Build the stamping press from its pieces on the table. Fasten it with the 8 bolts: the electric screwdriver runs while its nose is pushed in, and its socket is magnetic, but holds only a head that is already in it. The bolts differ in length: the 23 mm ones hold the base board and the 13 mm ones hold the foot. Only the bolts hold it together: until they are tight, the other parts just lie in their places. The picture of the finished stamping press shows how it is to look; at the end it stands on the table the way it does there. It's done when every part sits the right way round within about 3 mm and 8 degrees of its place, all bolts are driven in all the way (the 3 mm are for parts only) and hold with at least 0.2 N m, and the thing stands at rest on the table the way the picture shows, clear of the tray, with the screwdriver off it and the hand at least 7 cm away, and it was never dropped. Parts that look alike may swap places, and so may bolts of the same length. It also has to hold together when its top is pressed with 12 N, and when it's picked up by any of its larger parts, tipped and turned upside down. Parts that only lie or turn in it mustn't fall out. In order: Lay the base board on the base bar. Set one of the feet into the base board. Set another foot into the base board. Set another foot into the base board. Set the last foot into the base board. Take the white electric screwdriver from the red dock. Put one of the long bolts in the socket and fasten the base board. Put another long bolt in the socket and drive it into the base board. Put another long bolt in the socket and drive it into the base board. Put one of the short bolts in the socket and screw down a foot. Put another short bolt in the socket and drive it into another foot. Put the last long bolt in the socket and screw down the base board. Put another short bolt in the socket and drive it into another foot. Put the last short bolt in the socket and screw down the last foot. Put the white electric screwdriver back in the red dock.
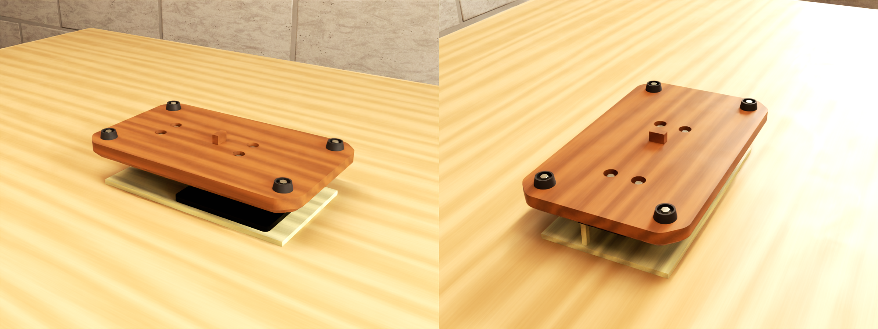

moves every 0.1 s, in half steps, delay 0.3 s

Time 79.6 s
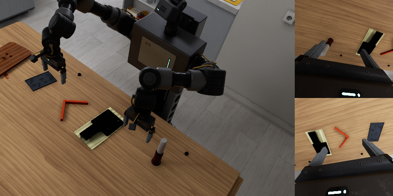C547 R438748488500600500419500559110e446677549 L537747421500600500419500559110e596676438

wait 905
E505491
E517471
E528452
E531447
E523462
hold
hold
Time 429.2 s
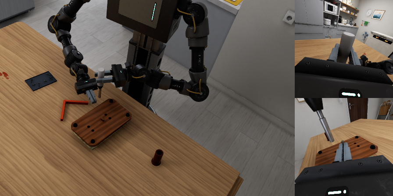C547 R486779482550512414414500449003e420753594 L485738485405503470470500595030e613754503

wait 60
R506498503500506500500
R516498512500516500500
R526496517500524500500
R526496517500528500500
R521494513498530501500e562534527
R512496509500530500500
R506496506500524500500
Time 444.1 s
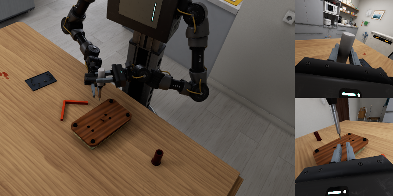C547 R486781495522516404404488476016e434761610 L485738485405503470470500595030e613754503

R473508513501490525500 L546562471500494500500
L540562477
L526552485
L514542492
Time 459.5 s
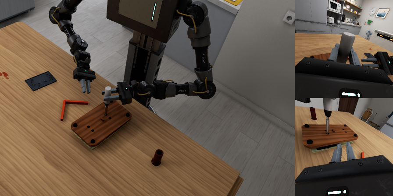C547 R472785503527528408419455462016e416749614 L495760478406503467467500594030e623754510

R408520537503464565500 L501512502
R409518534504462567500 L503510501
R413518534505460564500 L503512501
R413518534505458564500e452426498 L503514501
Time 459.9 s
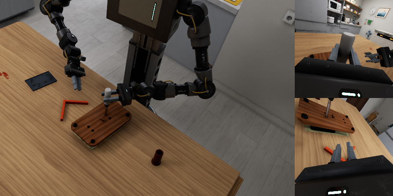C547 R458788509530540413446432450015e403737617 L495763478406503467467500594030e623755510

R417520532504456562500
R416520530504456562500 L500510500
R417520532504454562503 L502510499
R419518531505454560500 L502510499
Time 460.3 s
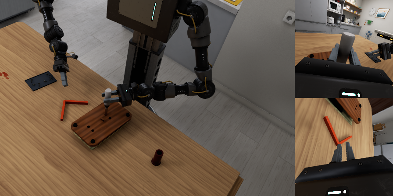C547 R441792516531556423495420440014e392722617 L496764478406502467467500594030e623755511

R419518531506452559497
R421518532507450556500
R420520530510448557500 L500512500
R423524531511446556500
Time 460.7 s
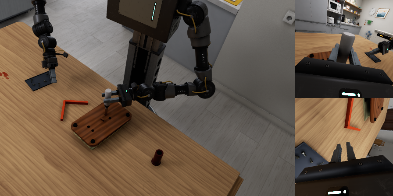C547 R424796523526570434547431445017e387712617 L496764478406502467467500594030e623755511

R424526528512446553500
R424528525513446550500
R430528522514450545500 L500512500
R439528519514454540500
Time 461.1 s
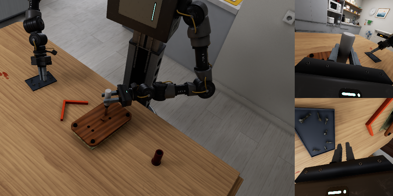C547 R409800529518582446585459466013e384706616 L496765478406503467467500594030e623755511

R454526513513464530500
R471526505509476520500
R483518498504488511500
hold
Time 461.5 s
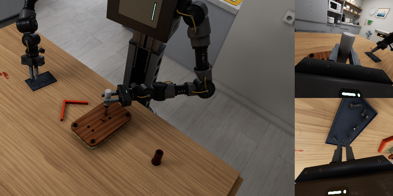C547 R395805534507590458599490497013e383705613 L496765478406503467467501594030e623755511

hold
L502510499
hold
L502512499
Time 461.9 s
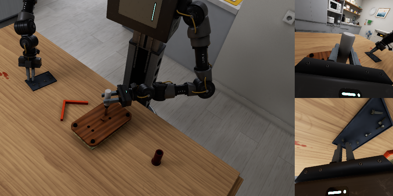C547 R390809534503593462600500508013e383707610 L495765478406503467467500594030e623755511

hold
hold
hold
hold
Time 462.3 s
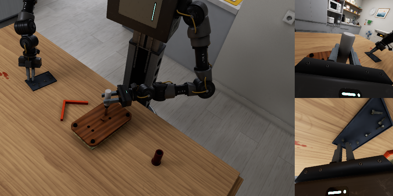C547 R391809534503593462600500508013e383707610 L496765478406503467467500594030e623755511

L503512501
hold
hold
L500512500
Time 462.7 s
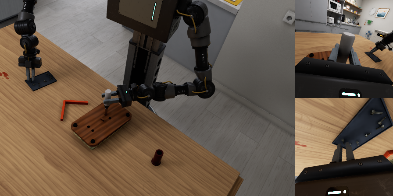C547 R391809534503593462600500508013e383707610 L496765478406503467467500594030e623755511

Le500498496
hold
L502512499
hold
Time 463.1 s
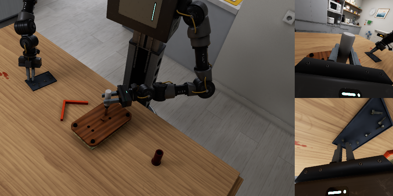C547 R391809534503593462600500508013e383706610 L496766478406502467467500594030e623755512

hold
hold
hold
hold
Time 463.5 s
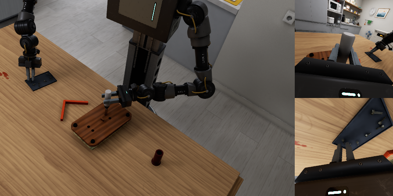C547 R391809534503593462600500508013e383706610 L496766478406502467467500594030e623755511

hold
hold
hold
hold
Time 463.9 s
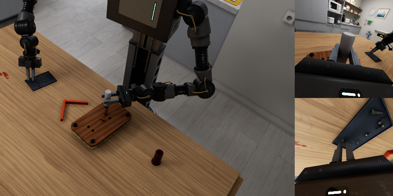C547 R391809534503593462600500508013e383707610 L496766478406502466466500594030e623755511

hold
hold
hold
hold
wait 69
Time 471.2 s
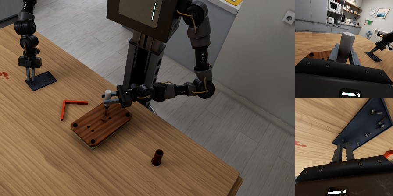C547 R391809534503593462600500508013e383706610 L496766478406502467467500594030e623755511

hold
hold
hold
hold
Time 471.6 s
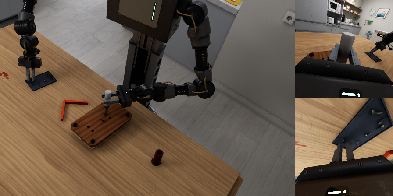C547 R391809534503593462600500508013e383706610 L496766478406502467467500594030e623755511

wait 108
R502504499
R501508497
R501512495
R500514493
R501514495
R500510496500500500487
R500506496
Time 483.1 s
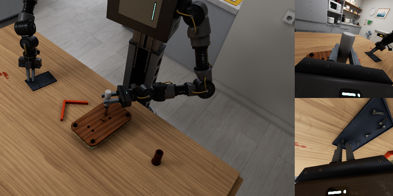C547 R391810534503593462600500508013e384707609 L496766478406502467467500594030e623755511

hold
hold
hold
R500494500 L501500502
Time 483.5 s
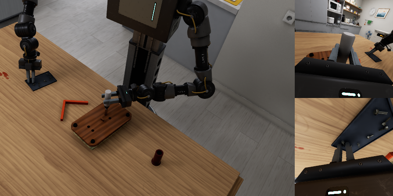C547 R391812533503593462600500508007e384709608 L496766478406502467467500594030e623755511

R500484500 L501486502
R508470493500504496500 L501464502
R522464487497510488500 L501438502
R546464476497522474500 L491414508
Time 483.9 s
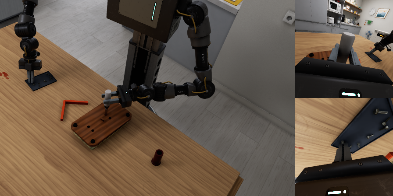C547 R391812533503593462600500508003e384709608 L496766478406502467467500594030e623755511

R563470466496536461500e498500489 L475408517501504502500
R578478455497544451500 L462414522
R580482451499548447500 L461432520500504500500
R585486451502548443500 L466450517498504501500e465498479
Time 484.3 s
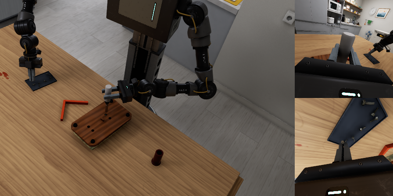C547 R395806531508592461600492501003e383707609 L495755479406504467467500594030e624753508

R585486451505548444500 L476466514
R584486454508548447500 L484478512
R584484454510550446500 L489484509500502500500
R580484454511548447500
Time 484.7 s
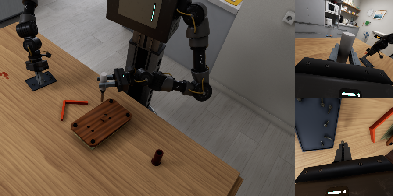C547 R411802521526585455586458470003e384710606 L488741483405503469469500595030e617754504

R582488455513548446500
R585488455515546445500
R583484456516546444500
R582482455517546446500
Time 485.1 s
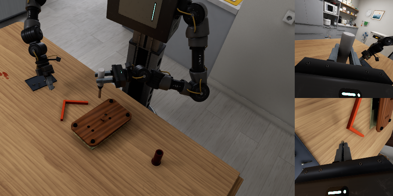C547 R427799512540576449551435443003e388717602 L485738485404503471471500596030e613754502

R582482457519546445500 L500498500
R583482456519546445500
R582482457519544445500
R583478456518544443500
